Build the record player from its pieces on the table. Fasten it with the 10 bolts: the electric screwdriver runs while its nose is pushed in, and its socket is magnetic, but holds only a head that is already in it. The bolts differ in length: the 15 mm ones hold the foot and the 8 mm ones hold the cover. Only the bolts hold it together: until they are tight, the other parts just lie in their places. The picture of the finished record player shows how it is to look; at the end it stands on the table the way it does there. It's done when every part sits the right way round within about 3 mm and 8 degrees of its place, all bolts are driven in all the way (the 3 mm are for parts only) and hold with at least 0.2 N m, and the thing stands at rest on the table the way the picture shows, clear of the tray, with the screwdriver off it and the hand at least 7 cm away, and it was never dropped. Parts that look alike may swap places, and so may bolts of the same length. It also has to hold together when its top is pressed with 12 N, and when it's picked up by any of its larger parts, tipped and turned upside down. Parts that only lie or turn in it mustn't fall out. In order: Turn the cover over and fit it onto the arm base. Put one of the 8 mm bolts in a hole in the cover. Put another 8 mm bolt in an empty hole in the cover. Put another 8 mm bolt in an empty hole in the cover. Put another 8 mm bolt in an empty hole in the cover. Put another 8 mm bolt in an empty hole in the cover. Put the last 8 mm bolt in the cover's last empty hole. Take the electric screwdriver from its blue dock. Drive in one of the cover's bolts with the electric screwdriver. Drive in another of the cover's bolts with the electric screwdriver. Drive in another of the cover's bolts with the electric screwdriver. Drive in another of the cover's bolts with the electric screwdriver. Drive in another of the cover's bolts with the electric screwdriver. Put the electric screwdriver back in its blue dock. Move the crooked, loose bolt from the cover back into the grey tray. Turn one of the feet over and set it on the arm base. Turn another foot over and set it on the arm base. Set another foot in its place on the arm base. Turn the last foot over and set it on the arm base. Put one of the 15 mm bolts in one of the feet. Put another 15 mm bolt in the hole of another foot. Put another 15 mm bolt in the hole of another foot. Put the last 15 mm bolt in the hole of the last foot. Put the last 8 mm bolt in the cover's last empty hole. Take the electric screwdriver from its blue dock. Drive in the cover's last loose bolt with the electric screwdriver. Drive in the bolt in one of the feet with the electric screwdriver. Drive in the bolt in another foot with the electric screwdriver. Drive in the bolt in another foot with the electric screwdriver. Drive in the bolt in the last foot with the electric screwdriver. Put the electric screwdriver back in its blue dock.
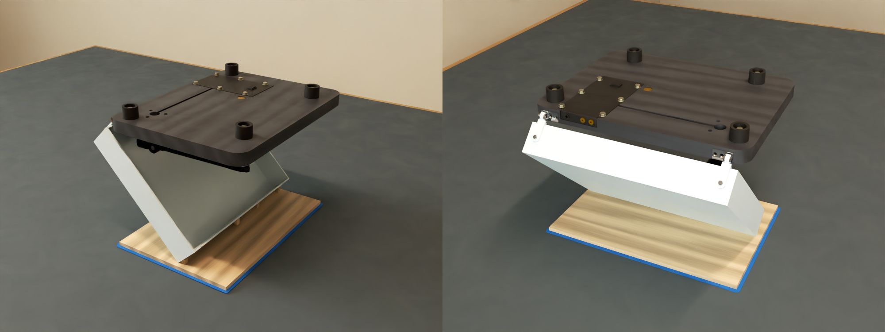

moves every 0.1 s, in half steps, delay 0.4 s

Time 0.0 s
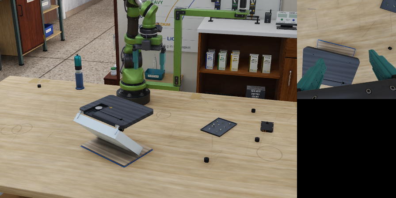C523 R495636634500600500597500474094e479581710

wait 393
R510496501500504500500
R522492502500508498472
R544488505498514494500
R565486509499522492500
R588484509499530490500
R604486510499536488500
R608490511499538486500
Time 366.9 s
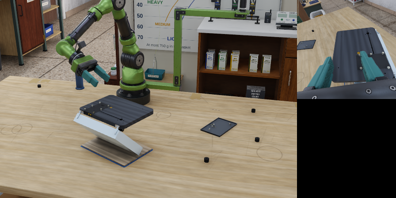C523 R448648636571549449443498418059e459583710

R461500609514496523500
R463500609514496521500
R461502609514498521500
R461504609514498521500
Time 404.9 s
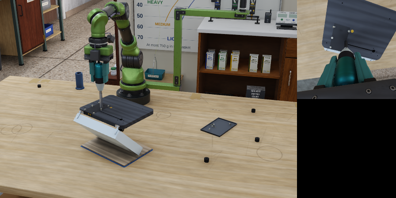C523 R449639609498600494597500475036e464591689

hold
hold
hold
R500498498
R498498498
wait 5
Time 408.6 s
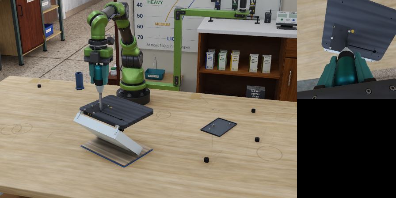C523 R449641609498600494597500475036e464591689

hold
hold
hold
hold
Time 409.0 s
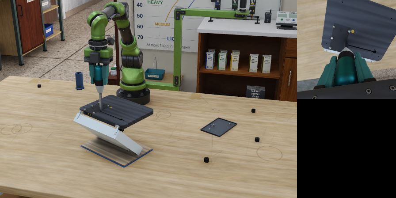C523 R449641609498600494597500475036e464591689

hold
R500508500
hold
hold
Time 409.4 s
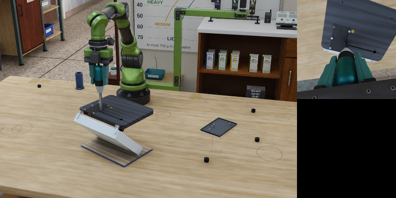C523 R449641609498600494597500475036e464591689

hold
hold
hold
hold
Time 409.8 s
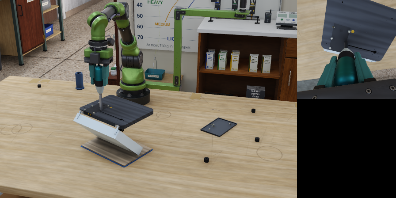C523 R449642609498600494597500475036e464591689

hold
hold
R500508500
hold
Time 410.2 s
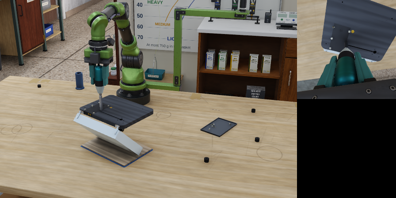C523 R449642609498600494597500475036e464591689

hold
hold
hold
hold
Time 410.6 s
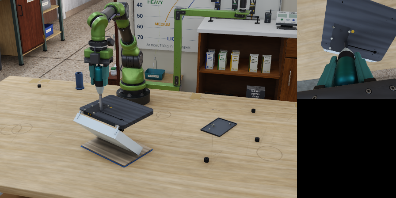C523 R449642609498600494597500475036e464591689

hold
R500508500
hold
hold
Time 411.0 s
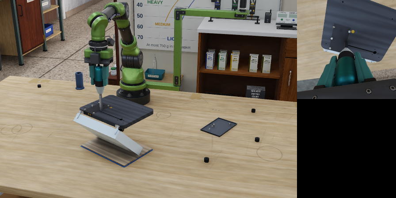C523 R449642609498600494597500476036e464591689

hold
R500508498
hold
hold
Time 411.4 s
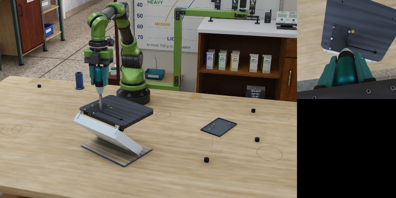C523 R449642609498600494597500475036e464591689

hold
hold
hold
hold
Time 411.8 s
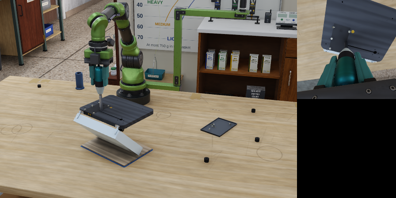C523 R449642609498600494597500475036e464591689

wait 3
R500506500
R500500500
R500496500
R500492500
R500490500
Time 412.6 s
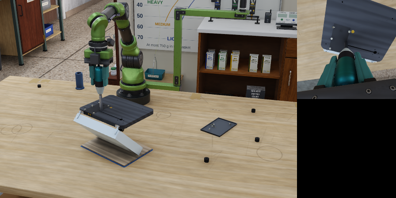C523 R449642609498600494597500475036e464591689

R496484506
R487480511
R472484522
R463488533
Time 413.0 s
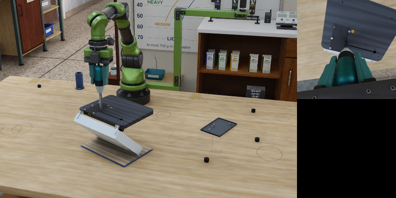C523 R449641609498600494597500475036e464591689

R463494531
R470502524
R483506515
hold
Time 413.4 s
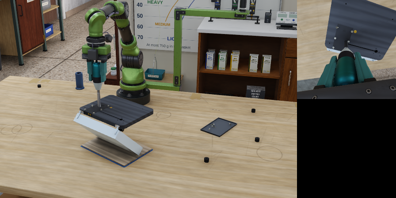C523 R446638612498600494597500475036e464590691

R500500500
hold
hold
R500498500
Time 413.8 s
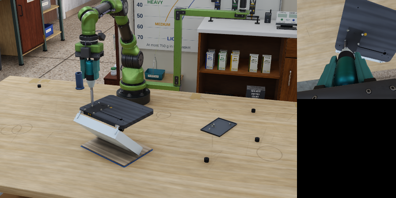C523 R440639617498600494597500475036e462588695

hold
hold
hold
hold
hold
R500500502
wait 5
R500500500
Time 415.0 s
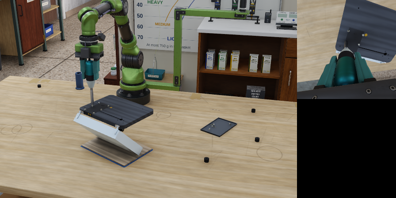C523 R440639617498600494597500475036e462588695

R500504500
R500508500
hold
hold
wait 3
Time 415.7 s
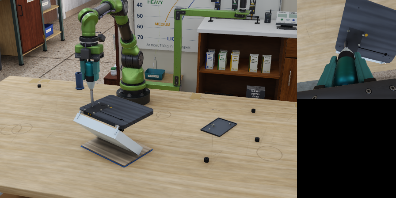C523 R439640617498600494597500475036e462588695

hold
R500504500
hold
R500506498
hold
R500506498
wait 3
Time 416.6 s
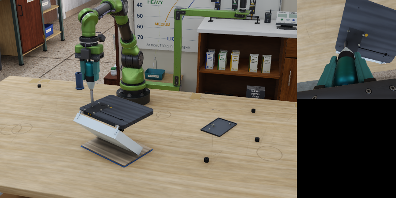C523 R439640617498600494597500475036e462588695

hold
R500506500
hold
hold
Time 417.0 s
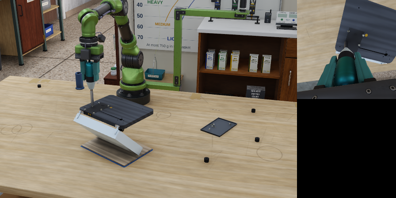C523 R440640617498600494597500475036e462588695

hold
hold
R498506500
hold
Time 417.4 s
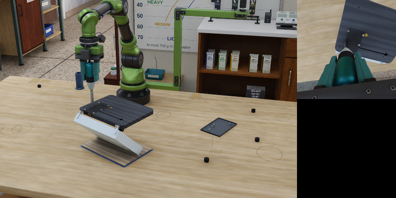C523 R440641617498600494597500475036e462588695

R500508500
hold
hold
R500506498
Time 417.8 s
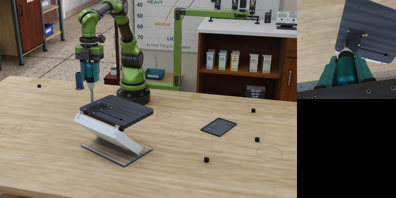C523 R440641617498600494597500475036e462588695

hold
R500508500
hold
hold
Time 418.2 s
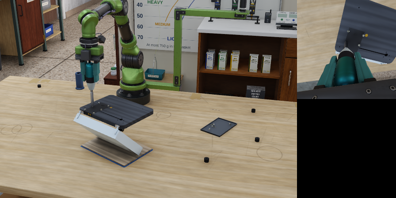C523 R440641617498600494597500475036e462588695

hold
hold
hold
hold
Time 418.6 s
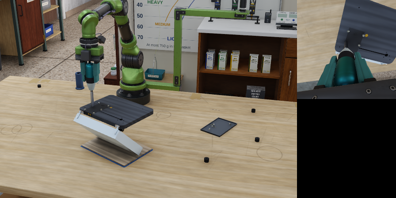C523 R440642617498600494597500475036e462588695

hold
hold
R500508498
hold
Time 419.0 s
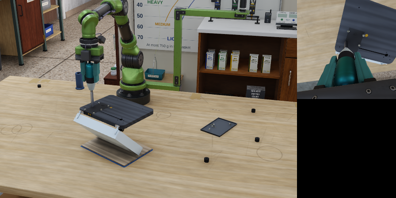C523 R440642617498600494597500475036e462588695

hold
hold
hold
hold
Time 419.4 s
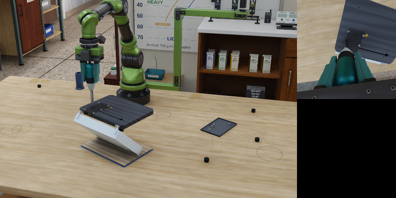C523 R440642617498600494597500475036e462588695

hold
hold
hold
R500508498
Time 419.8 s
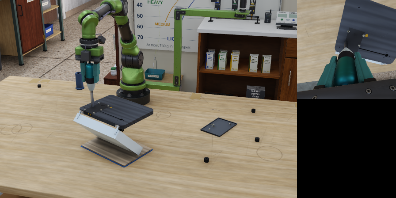C523 R440642617498600494597500475036e462588695

hold
hold
hold
hold
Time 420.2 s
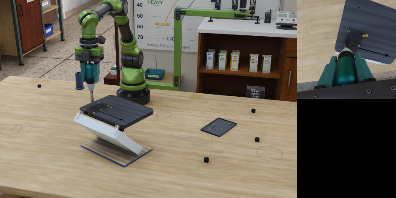C523 R440642617498600494597500475036e462588695

hold
hold
hold
hold
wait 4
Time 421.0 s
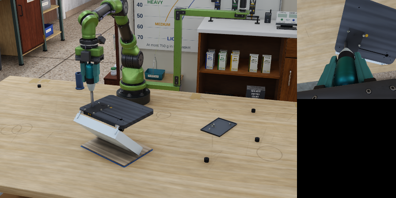C523 R440642617498600494597500475036e462588695

hold
R500504500
R500498500
R500492500
R500490498
R506486498
R514482499
R536482499
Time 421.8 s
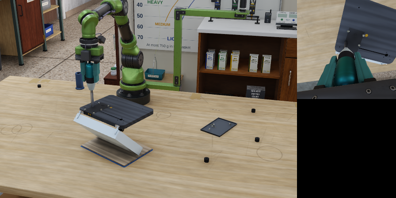C523 R440641617498600494597500475036e462588695

R556486498
R562494499
R554502496
R534504497
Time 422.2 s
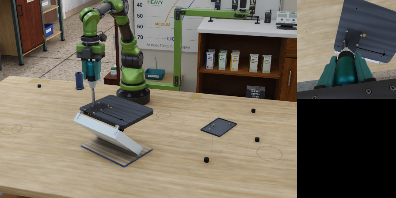C523 R442639617498600494597500475036e463588695

R516504499
hold
R502500500
hold
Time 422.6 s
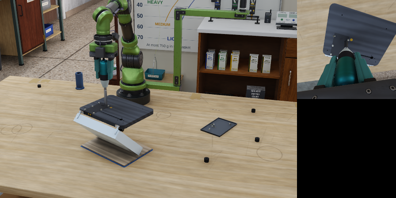C523 R454639616498600494597500475036e467586697

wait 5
R500502500
R500506500
R500506500
hold
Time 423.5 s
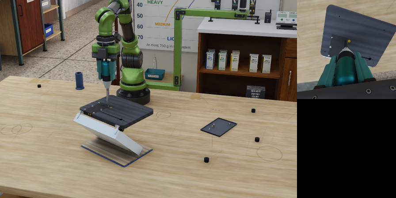C523 R455639616498600494597500475036e467586697

hold
hold
hold
hold
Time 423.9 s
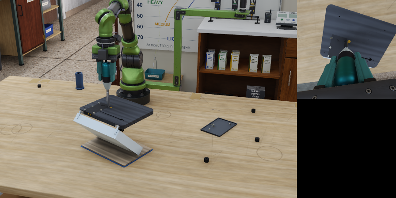C523 R455640616498600494597500475036e467586697

hold
R500500502
hold
R500502502
R500506502
R500508500
R500508500
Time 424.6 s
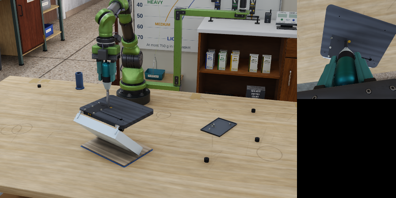C523 R455640616498600494597500475036e467586697

R500508500
R500508500
R500508500
hold
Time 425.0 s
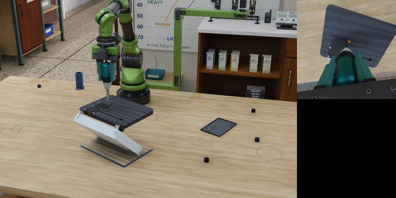C523 R455641616498600493597500475036e467586697

R500508500
hold
hold
hold
